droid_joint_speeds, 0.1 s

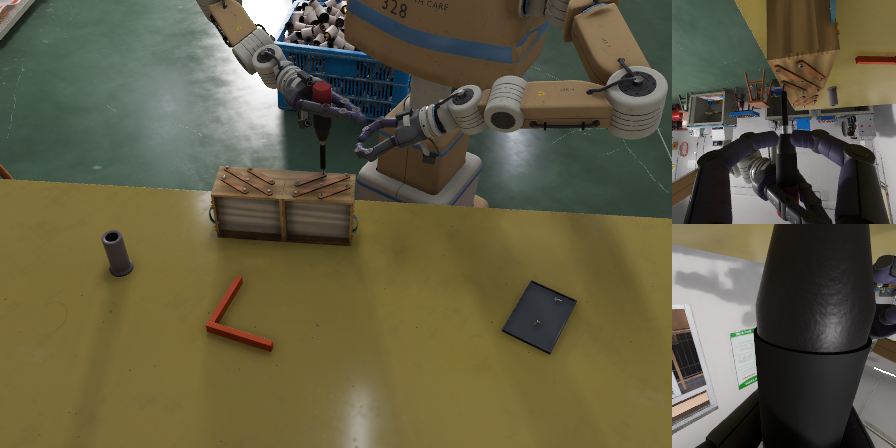R joints 66 37 -88 107 7 3 -22, 445 33 1067, 33 95 1, -95 32 3, 0, tips 0 24 142, 0 31 157. L joints 82 46 -98 123 -19 -12 -9, 389 32 979, 29 -81 -50, 94 34 0, 12, tips 0 14 130, 0 -14 131. Torso joints 497. Base. Camera 1282 576 1781, -60 -39 -70, -56 83 1

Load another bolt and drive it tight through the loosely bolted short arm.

[-0.03, -0.01, -0.01, -0.01, 0.02, 0.00, -0.03, 1.00, 0.000, 0.000, 0.000, 0.000, 0.000, 0.000, 0.00, 0.00, 0.00, 0.00, 0.00, 0.00, 0.00, 0.91, 0.000, 0.000, 0.000, 0.000, 0.000, 0.000, 0.000, 0.000, 0.000, 0.00]
